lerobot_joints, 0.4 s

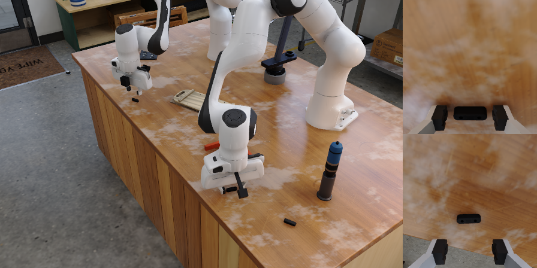R joints -1 34 15 117 -16 31 3, 632 -208 58, 0 0 -100, -37 93 0, 50. L joints 25 43 -34 119 46 32 -150, 610 477 15, -1 1 -100, 95 -31 -1, 50. Camera 1173 1180 917, -43 -67 -60, -84 55 -2
{"right_j1.pos": -0.6, "right_j2.pos": 33.9, "right_j3.pos": 14.9, "right_j4.pos": 116.7, "right_j5.pos": -15.7, "right_j6.pos": 31.5, "right_j7.pos": 3.5, "right_grip.pos": 62, "left_j1.pos": 24.8, "left_j2.pos": 43.3, "left_j3.pos": -33.9, "left_j4.pos": 118.5, "left_j5.pos": 45.9, "left_j6.pos": 31.9, "left_j7.pos": -150.1, "left_grip.pos": 63}

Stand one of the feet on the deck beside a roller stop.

{"right_j1.pos": -0.6, "right_j2.pos": 33.9, "right_j3.pos": 14.9, "right_j4.pos": 116.7, "right_j5.pos": -15.7, "right_j6.pos": 31.5, "right_j7.pos": 3.5, "right_grip.pos": 62, "left_j1.pos": 24.8, "left_j2.pos": 43.3, "left_j3.pos": -33.9, "left_j4.pos": 118.6, "left_j5.pos": 45.9, "left_j6.pos": 31.9, "left_j7.pos": -150.1, "left_grip.pos": 14}
